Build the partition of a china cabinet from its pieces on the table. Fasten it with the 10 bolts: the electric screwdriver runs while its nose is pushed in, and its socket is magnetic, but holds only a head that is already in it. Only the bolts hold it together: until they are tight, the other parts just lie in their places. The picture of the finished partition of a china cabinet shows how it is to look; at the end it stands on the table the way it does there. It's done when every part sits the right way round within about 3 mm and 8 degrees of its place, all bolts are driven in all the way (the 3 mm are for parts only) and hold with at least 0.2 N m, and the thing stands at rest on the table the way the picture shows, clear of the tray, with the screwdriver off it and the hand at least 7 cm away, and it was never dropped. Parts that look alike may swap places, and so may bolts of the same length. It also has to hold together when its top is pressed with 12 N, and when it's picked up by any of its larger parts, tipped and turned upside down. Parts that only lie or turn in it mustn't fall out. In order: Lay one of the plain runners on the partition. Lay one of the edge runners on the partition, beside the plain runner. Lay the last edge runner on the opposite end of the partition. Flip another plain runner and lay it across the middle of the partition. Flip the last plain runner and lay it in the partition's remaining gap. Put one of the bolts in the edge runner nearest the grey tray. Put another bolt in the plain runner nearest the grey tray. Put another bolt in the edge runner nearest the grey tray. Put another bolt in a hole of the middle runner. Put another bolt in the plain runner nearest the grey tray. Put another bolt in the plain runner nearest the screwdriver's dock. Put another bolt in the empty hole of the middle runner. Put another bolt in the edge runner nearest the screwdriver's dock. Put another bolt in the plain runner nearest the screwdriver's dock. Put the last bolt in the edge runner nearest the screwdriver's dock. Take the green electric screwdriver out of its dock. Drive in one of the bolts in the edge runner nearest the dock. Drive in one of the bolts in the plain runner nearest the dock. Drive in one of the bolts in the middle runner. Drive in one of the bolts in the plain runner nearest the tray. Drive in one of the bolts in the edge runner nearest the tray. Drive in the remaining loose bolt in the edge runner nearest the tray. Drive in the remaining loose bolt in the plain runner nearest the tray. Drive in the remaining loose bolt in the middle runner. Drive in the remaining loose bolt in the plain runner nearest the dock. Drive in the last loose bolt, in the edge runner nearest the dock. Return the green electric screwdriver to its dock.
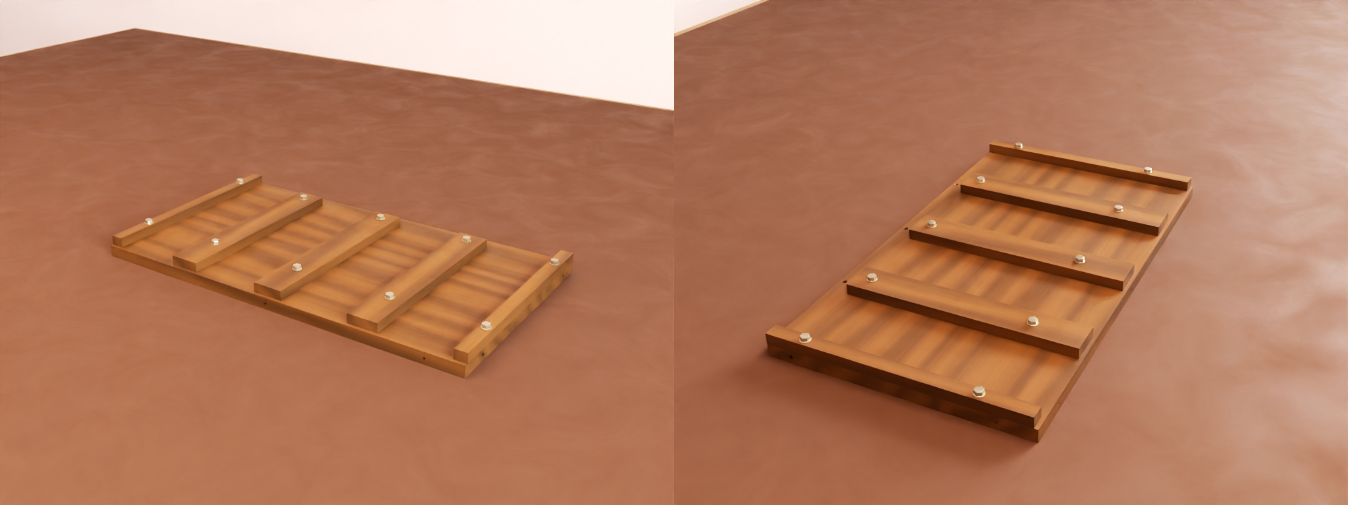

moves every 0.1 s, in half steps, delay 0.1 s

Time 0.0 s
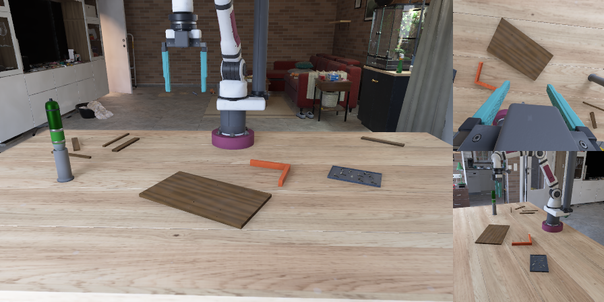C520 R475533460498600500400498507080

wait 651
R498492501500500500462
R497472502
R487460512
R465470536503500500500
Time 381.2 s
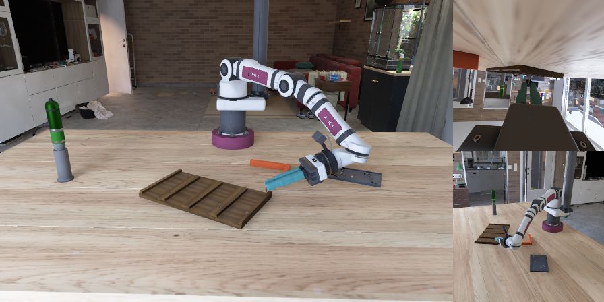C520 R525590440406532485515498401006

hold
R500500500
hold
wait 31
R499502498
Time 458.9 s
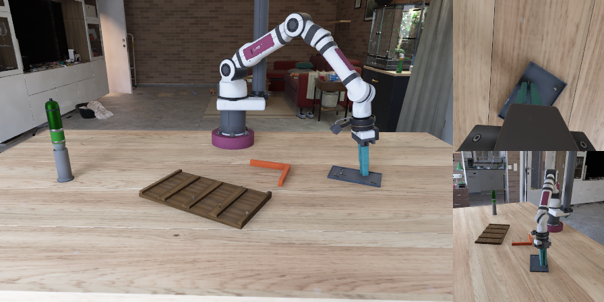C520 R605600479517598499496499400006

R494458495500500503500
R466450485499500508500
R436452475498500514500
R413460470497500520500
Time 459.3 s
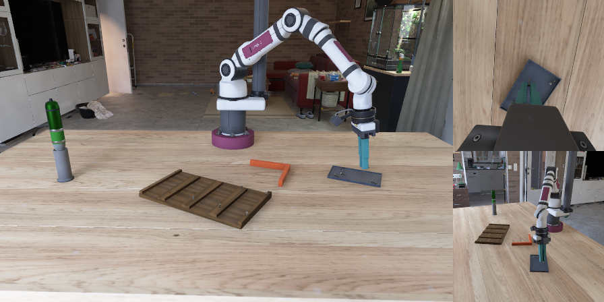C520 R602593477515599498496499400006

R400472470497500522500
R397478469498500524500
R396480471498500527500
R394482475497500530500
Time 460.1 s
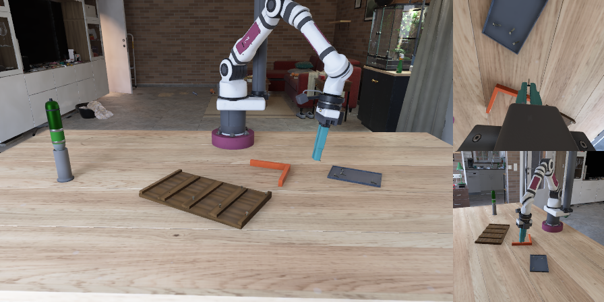C520 R560582466481598494498493400006

R393492477499496536500
R392492476498496537500
R394494475499498538500
R395496476502498539500
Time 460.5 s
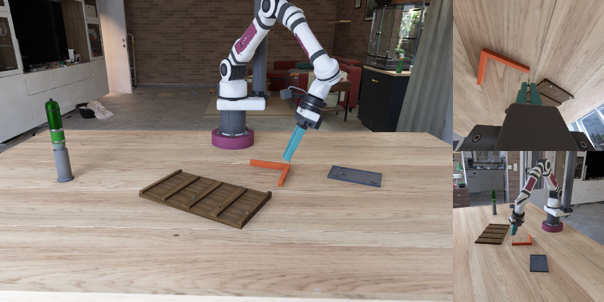C520 R537580460458591492502492400006

R395498473502498539500
R397498472502498539500
R401496474500498537500
R402498476500500537500
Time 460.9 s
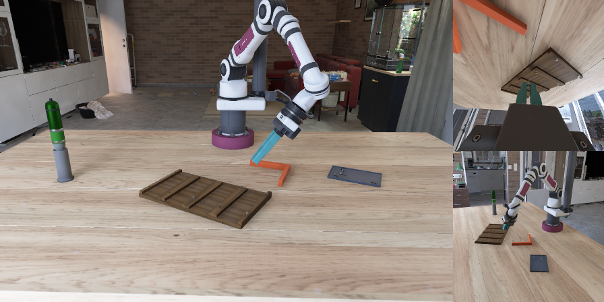C520 R515579455436576493505495400006

R399502475500502537500
R399506475501502534500
R399508475500502530500
R398508477500504530500
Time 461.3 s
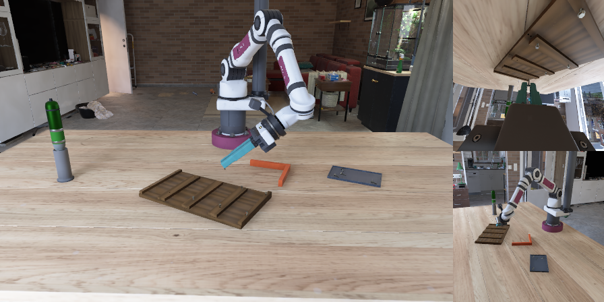C520 R496579450421560494505497400006

R400508480499506528500
R409512485498506524500
R420518487498504521500
R434524492499504518500
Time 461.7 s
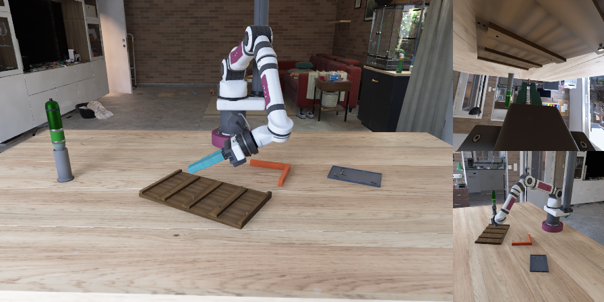C520 R475581445410543498501497400006

R448528497498502514500
R469532498
R486532498498500504500
R494524499
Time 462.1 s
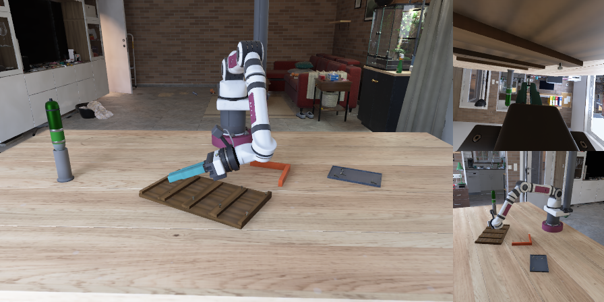C520 R462586444406533501498496400006

R498516501
R500508500
hold
hold
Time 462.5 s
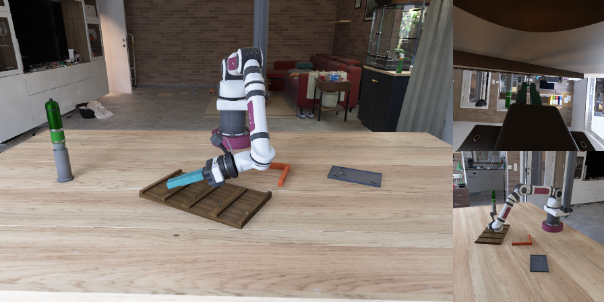C520 R461590444405532501498496400006

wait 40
R500502500
R500504500
R501506502
R501506502
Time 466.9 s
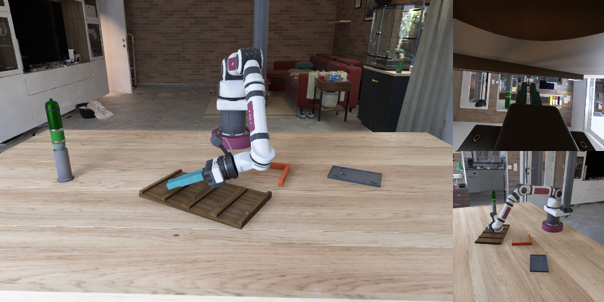C520 R461591444405532501498496400006

R500506500
R499506498
R500506500
R500504500
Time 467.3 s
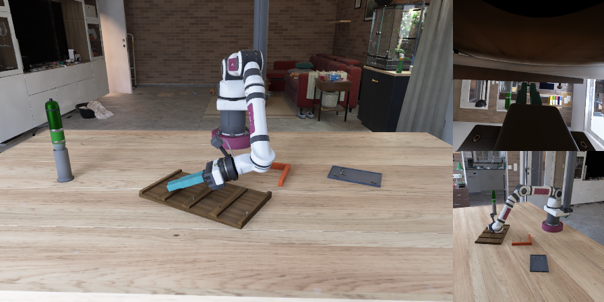C520 R461592444405532501498496400006

hold
hold
hold
hold
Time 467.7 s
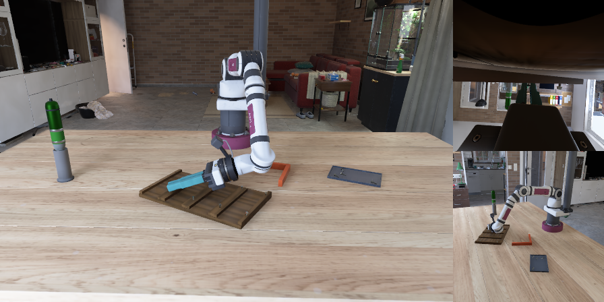C520 R461592444405531501498496400006

hold
hold
hold
hold
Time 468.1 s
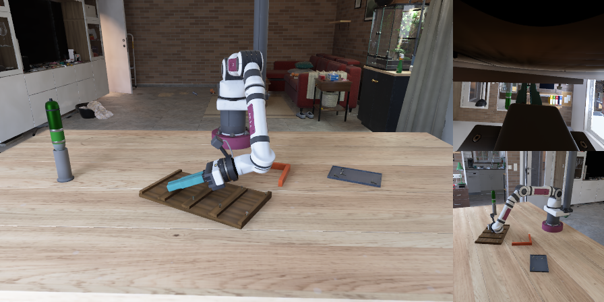C520 R461592444405531501498496400006

hold
hold
hold
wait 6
R498502501
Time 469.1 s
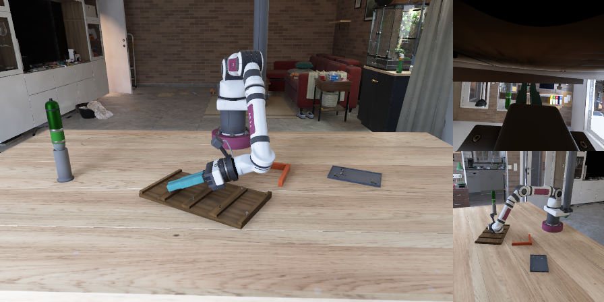C520 R461592444405531501498496400006

R498502501500500500500
R498502501
hold
R498502501
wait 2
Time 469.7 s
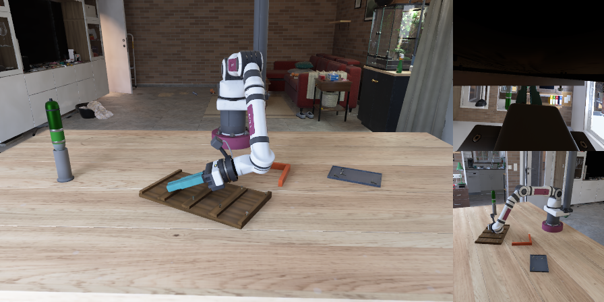C520 R461593444405531501498496400006

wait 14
R500502500
R500504500
R498504501
R498504501
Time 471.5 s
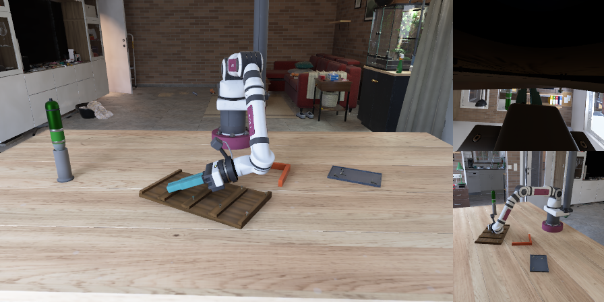C520 R461593444405531501498496400006

hold
hold
R498502501500500500509
hold
hold
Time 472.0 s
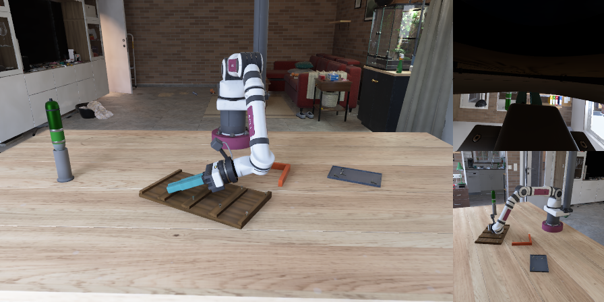C520 R461594444405531500498495400006

hold
hold
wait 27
R502488499500500500497
R502466499
